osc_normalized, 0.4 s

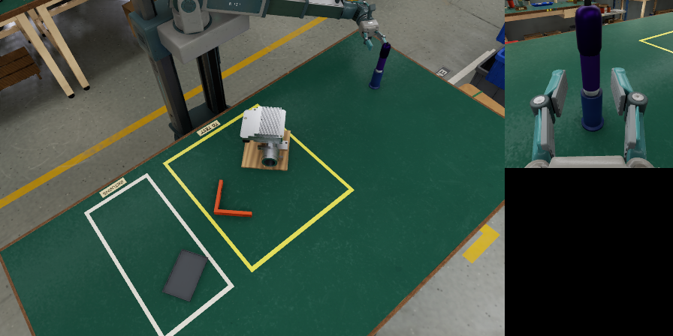R 587 534 154, 87 -49 -1, -49 -87 0, 48. Base. Camera 1282 -608 1185, -45 31 -84, 62 78 -5

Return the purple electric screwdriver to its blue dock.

[-0.006, 0.000, 0.007, 0.000, 0.000, 0.000, 0.01, 0.000, 0.000, 0.000]
